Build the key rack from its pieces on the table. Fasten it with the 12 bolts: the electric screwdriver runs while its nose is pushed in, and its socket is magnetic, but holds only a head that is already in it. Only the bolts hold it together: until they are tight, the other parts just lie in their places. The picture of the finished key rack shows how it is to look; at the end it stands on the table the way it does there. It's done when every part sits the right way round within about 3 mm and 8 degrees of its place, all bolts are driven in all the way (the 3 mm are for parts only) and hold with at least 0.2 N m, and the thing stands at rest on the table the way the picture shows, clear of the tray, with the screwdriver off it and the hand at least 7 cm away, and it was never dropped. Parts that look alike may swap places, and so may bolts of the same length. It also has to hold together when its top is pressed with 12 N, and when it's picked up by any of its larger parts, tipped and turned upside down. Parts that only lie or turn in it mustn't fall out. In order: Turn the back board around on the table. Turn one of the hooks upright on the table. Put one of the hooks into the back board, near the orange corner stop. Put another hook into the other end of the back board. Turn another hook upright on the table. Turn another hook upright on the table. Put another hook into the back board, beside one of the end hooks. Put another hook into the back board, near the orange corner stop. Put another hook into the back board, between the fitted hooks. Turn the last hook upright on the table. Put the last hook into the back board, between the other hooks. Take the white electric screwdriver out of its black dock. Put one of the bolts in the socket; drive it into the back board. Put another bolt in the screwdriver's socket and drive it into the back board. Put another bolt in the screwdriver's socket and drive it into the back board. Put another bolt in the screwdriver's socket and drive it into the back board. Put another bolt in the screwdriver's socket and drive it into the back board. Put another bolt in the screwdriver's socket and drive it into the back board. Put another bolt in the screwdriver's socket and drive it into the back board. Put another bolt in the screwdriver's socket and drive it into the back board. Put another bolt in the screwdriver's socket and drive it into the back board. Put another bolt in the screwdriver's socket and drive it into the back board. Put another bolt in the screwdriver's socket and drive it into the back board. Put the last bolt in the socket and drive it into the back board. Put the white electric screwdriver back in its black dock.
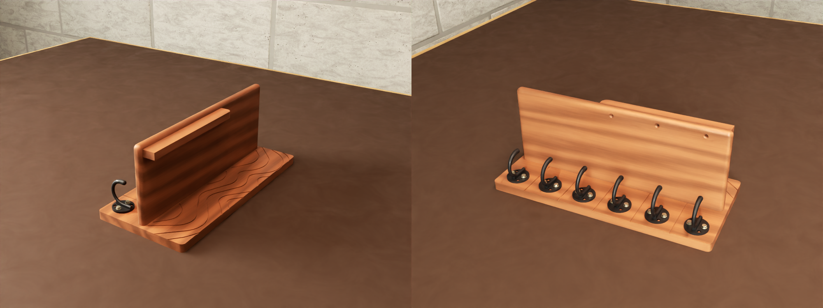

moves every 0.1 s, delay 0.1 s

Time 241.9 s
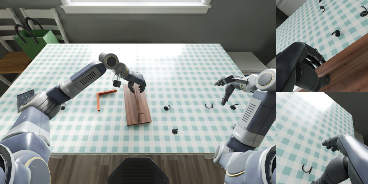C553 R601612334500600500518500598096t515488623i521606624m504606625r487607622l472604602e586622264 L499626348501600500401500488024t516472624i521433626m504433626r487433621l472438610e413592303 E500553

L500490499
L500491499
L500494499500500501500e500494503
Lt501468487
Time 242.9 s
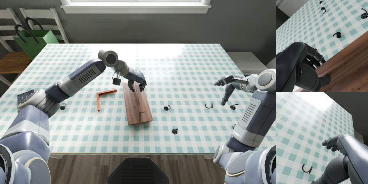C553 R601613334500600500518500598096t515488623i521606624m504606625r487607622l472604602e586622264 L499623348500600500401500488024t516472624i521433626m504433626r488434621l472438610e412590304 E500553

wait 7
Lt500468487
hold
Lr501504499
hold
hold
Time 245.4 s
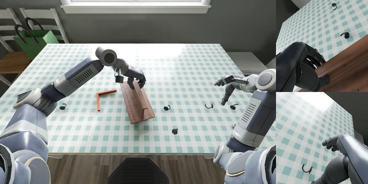C553 R601613334500600500518500598096t515488623i521606624m504606625r487607622l472604602e586622264 L498618349500600499404500473024t515472624i521434626m505433626r488434622l472438610e410588303 E500553

L496498503500476501500
L496498503500475500500r500504499
L496498503500475500500e499499500
L496498503500475500500
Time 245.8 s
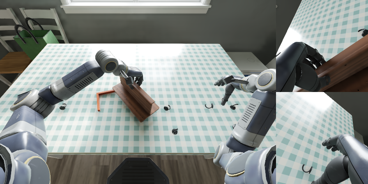C553 R601613334500600500518500598096t515488623i521606624m504606625r487607622l472604602e586622264 L497618351500600500420500440024t515472624i521434626m505433626r488434621l472438610e409588302 E500553

L495498503500475500500
L496499502500475500500
L496498502500475501500e509498507
L496498502500475501500
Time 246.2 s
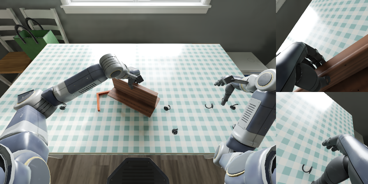C553 R601613334500600500518500598096t515488623i521606624m504606625r487607622l472604602e586622264 L495619353501600500452500412024t515472624i521434626m505433626r487434621l472438610e410589303 E500553

L495498503500475500500m500510497
L495498502500476500500e514499509
L495498502500476500500
L495498502500475500500
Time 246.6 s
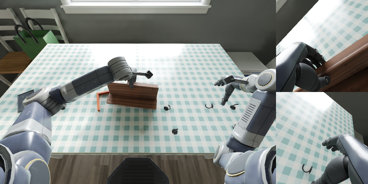C553 R601613334500600500518500598096t515488623i521606624m504606625r487607622l472604602e586622264 L493619354500600500483500401024t515472624i521433626m504433626r487434621l472438610e416589306 E500553

L495498502500475501500e518498509
L495498501500475501500r501505499
L494498501500475500500
L494498501499476500500e518498507
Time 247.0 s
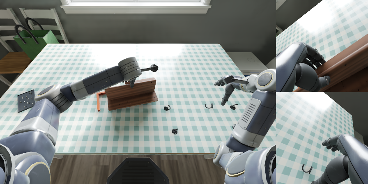C553 R601613334500600500518500598096t515488623i521606624m504606625r487607622l472604602e586622264 L491619356500600500525500403024t515472624i521433626m504433626r488434622l472438610e423589309 E500553

L494498501499477500500
L496498500500480500500
L497501499500487500500
L498506499500493500500
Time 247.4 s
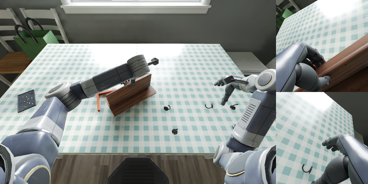C553 R601613334500600500518500598096t515488623i521606624m504606625r487607622l472604602e586622264 L489619356500600500553500415024t515472624i521433626m504433626r488434622l472438610e431589312 E500553

L498512499
L499514499e498505498
L499511499
L499507499t502468487
